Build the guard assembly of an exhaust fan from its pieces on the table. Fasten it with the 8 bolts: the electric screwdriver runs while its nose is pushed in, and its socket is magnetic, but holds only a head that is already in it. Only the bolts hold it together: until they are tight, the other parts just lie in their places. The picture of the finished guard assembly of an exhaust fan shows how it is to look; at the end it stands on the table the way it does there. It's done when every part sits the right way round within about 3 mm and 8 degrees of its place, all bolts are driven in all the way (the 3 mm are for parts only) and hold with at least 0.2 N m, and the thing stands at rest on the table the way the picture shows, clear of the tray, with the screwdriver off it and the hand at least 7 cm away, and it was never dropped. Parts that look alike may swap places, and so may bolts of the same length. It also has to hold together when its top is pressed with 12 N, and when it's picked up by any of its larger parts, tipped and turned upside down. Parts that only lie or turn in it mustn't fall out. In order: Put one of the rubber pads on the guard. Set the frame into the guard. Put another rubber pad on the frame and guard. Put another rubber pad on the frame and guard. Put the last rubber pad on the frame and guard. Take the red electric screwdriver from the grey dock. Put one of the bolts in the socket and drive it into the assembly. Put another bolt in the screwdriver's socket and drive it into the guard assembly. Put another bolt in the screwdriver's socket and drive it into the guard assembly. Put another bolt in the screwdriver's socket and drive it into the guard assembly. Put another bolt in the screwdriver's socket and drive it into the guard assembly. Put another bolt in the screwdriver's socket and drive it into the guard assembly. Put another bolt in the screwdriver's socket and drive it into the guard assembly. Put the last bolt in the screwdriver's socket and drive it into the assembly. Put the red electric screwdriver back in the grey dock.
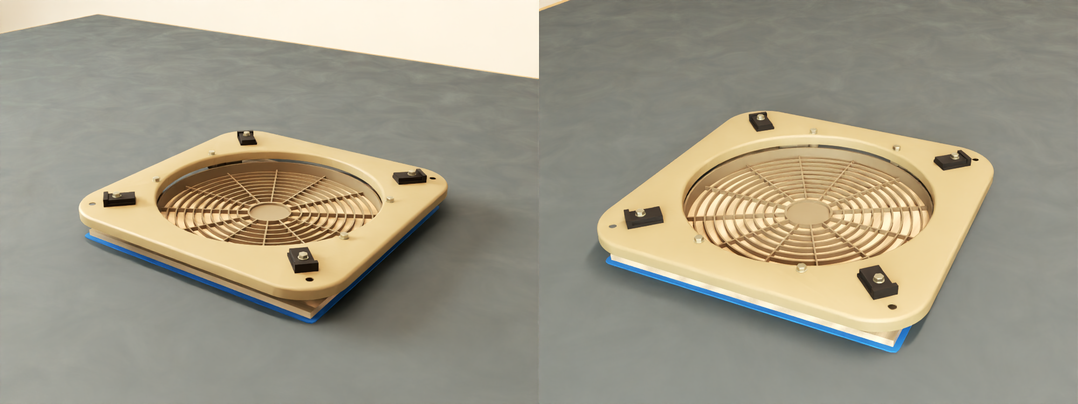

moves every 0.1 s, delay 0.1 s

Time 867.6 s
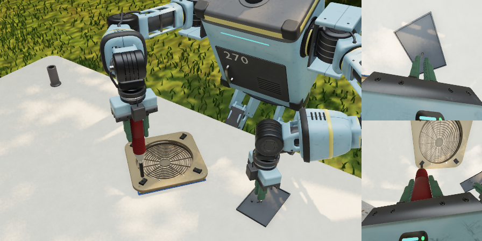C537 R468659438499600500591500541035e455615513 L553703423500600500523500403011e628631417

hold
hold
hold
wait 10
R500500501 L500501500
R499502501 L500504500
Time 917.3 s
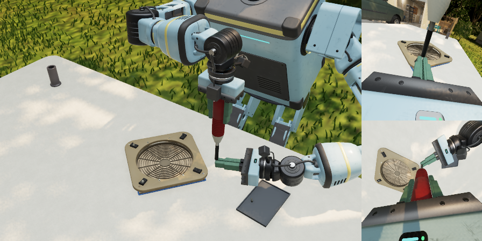C537 R523652447499600501581501442035e471607502 L523693447405509529529500596002e649666439

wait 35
L500499500500500500514
L500499500500500500511
hold
hold
L501501500
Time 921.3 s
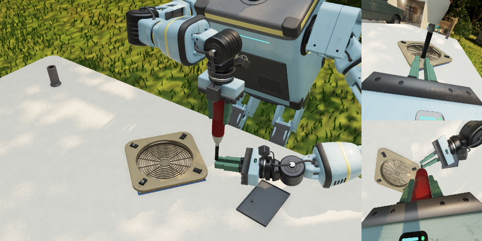C537 R523653447500600501581501442035e471607502 L523692447405509529529500596013e649666439

R500496501 L505501499
R499494503 L510500496500498499500
R494489510 L515500492499494495500
R488486519 L517501489498489491500
R482487531 L515501486498484486500
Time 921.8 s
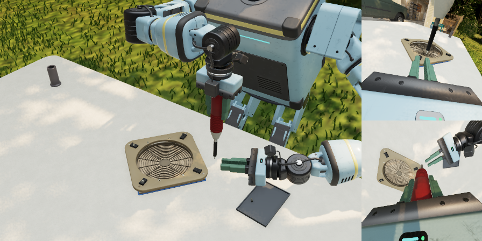C537 R521649452500600500581501442035e467606505 L529693444403517519520500598013e655661439

R478491540 L512502484499479483500
R476497544 L510503483500476481500e498465481
R475504545 L510504484502476480503
R475509545 L511506485504477479500
R476513544e469508536 L510505486505477480495
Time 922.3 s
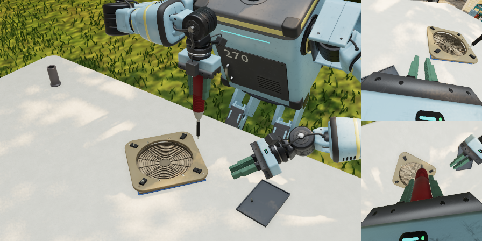C537 R508649475499600500581500442035e448608522 L535694435416550481477498597016e654645430

R478519540 L509505487506476480500
R481523534 L509505487508476481500
R486520523 L510505488510476482500
R492513513 L509504489512476484500
R497506506 L509503490513476485500
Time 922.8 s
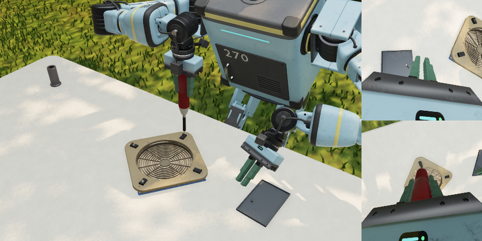C537 R499659491500600500581500442035e438614536 L540697428452579462436499577011e639645423

L509503490515476486500
R500499500 L508504491516476487500
L508504492517476489500
L508504494517476491500
L507504494518476492500
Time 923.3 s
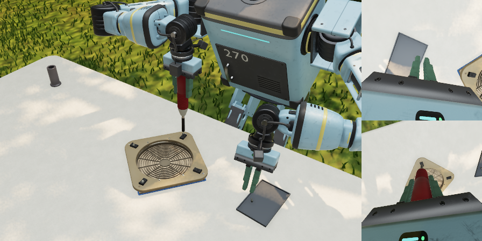C537 R499660491500600501581501442035e438615537 L545699424488596475409499541011e628645421

L506507495518478493500
L505508496516481495500
L503508497512485498500
L502506498507490499500
L501504499503496499500
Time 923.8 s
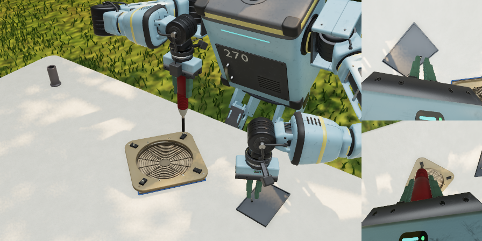C537 R499660491500600501581501442035e438615537 L548703422500600499400500509011e625647421

L500501500501499500500
hold
hold
hold
hold
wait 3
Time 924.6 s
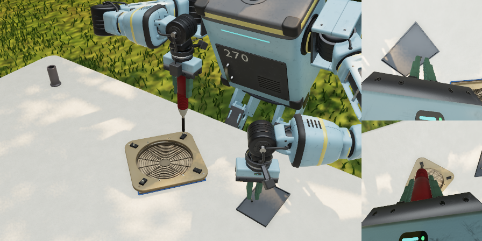C537 R499660491500600501581501442035e438615537 L548703422500600500400500508011e625647421

hold
hold
hold
hold
hold
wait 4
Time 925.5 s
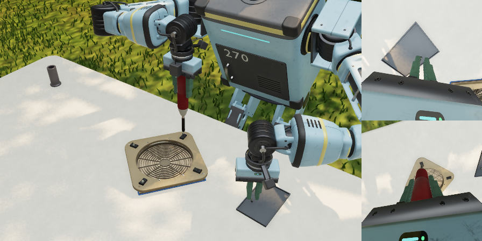C537 R499660491500600501581501442035e438615537 L548703422500600500400500508011e625647421

hold
hold
hold
hold
hold
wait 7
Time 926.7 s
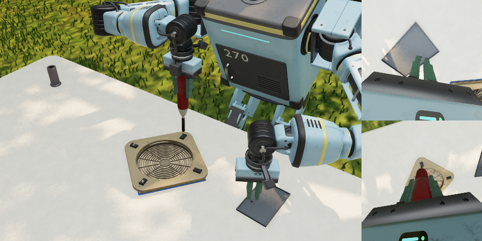C537 R499660491500600501581501442035e438615537 L548703422500600500400500508011e625647421

hold
hold
hold
hold
hold
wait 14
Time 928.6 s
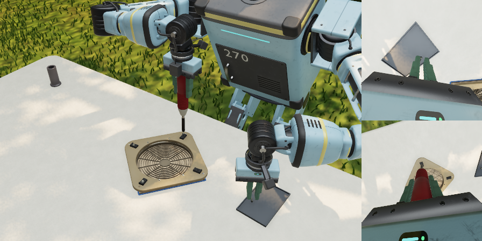C537 R499660491500600501581501442035e438615537 L548703422500600500400500508011e625647421

hold
hold
hold
hold
hold
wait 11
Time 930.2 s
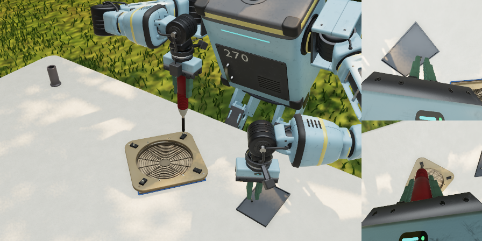C537 R499660491500600501581501442035e438615537 L548703422500600500400500508011e625647421

hold
hold
hold
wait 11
R500499500 L501501500
R500501500 L501504500
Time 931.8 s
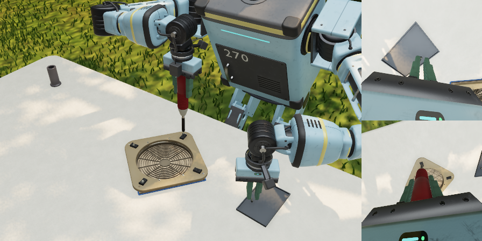C537 R499660491500600501581501442035e438615537 L548703422500600500400500508011e625647421

R500503500 L501507500
R500503500 L500510501
R500502500 L500512501500499500500
R500502500 L500511501
R500502500 L500509500
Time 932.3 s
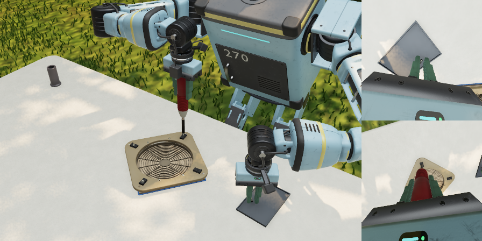C537 R499662491499600501581501442035e438616537 L548709422500600500400500507011e625649422

R501501500 L500506499
R501501500
L500501500
hold
L500501500500500500489
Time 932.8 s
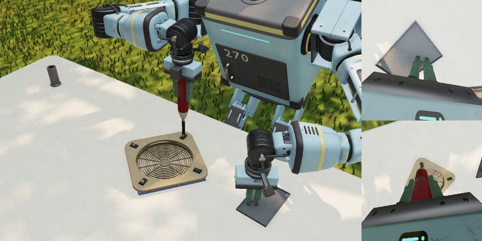C537 R499663491499600501581501442035e438616536 L548710422500600500400500507011e625650422

hold
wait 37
R499499500
hold
R499500500
hold
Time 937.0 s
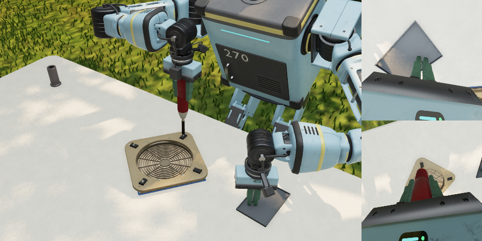C537 R499663491500600501581501442035e437617537 L548710422500600500400500507006e625650422

R500500500
R500501500
R500501500
R500501500
hold
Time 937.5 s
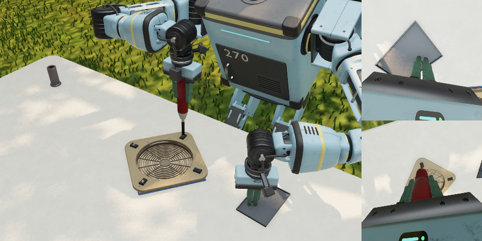C537 R499664491500600501581501442035e437617537 L548710422500600500400500507006e625650422

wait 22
R500502500 L501499500
R500505500 L503496500
R500506500 L505496499
L507499499
L506502499
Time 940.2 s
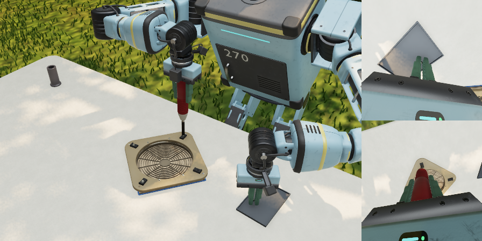C537 R499665491500600501581501442035e437618537 L550709422500600500400500507006e627649422

L502504499
L500503500
R500504500
L500500500500500500514
L500500500500500500504
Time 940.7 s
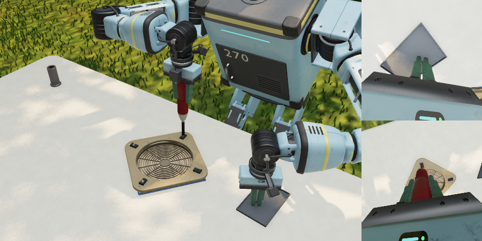C537 R499665491499600501581501442035e437618537 L551710422500600500400500507006e628649422

hold
hold
hold
hold
hold
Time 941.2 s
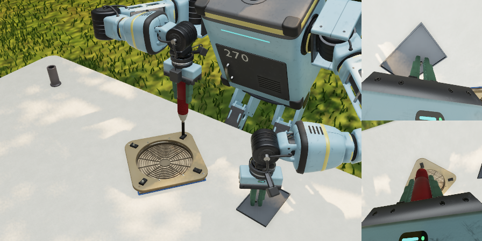C537 R499665491499600501581501442035e437618537 L551710422500600500400500507010e628649422

R500504500
hold
hold
L500500501
L500500504
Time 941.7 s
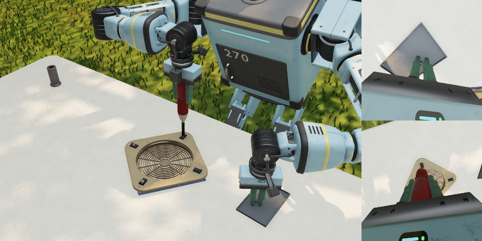C537 R499666491499600501581501442035e437618537 L551710422500600500400500507010e628649422

R499503500 L500500507
L500500508
L500500508
R500503500 L500501507
L500501505
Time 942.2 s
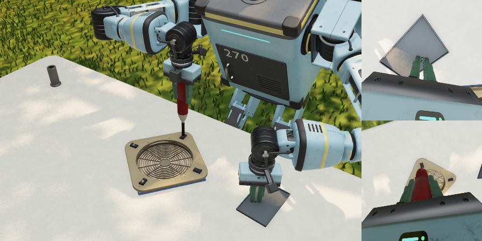C537 R499666491500600501581501442035e437618537 L551710426500600500400500507010e628650422

hold
R500503499
L499500500500500500490
R500503500
hold
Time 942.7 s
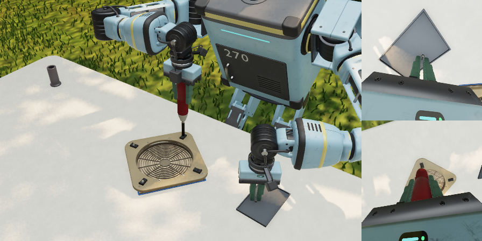C537 R499666491500600501581501442035e437618537 L551710427500600500400500507002e628650422

R500503500 L500500499
hold
hold
R500503500
hold
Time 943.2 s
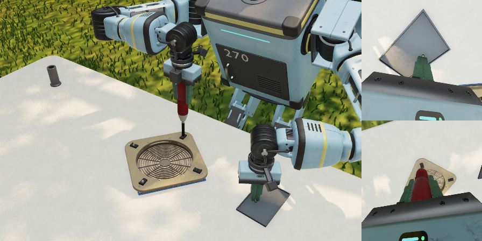C537 R499666491499600501581501442035e437618537 L551710426500600500400500507002e628650422

hold
hold
hold
R500503499
hold
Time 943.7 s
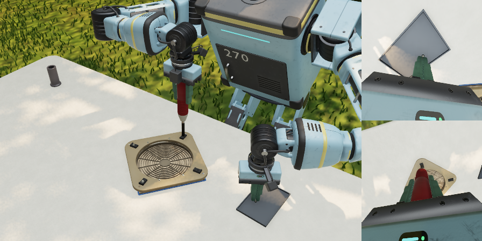C537 R499666491499600501581501442035e437618537 L551710426500600500400500507002e628650422

hold
R500503500
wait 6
R500500500
R500498500
R500499500
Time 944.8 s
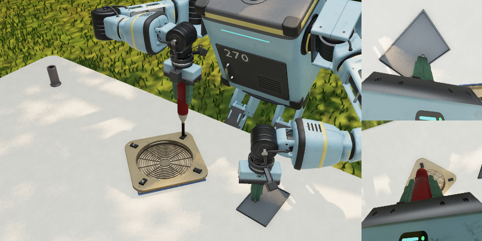C537 R499665491499600501581501442035e437618537 L551710426500600500400500507002e628650422

hold
hold
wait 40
R500503499
R500504499
R500504499
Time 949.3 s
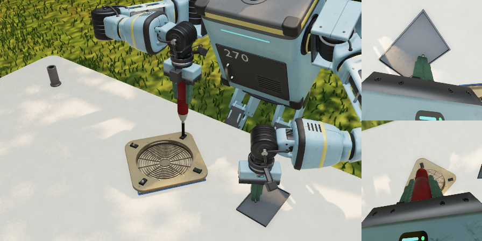C537 R499666491499600501581501442035e437618537 L551710426500600500400500507002e628650422

R500504500
hold
hold
R500501499
R500500500
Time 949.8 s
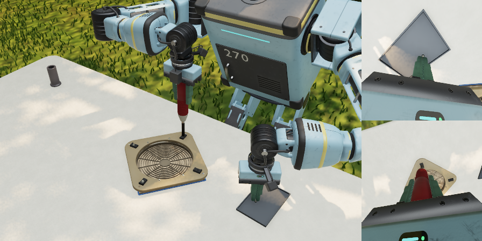C537 R499666491499600501581501442035e437618537 L551710426500600500400500507002e628650422

R500498500
R500498500
R500499500
hold
hold
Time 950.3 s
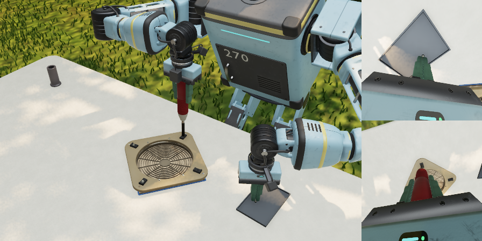C537 R499665491499600501581501442035e437618537 L551710426500600500400500507002e628650422

hold
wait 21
R500497499 L500497500499501500500
R501492499 L499492500498504500500
R503483496e502487496 L497488501494509501500
R506474491 L494486501489516503500e498491496
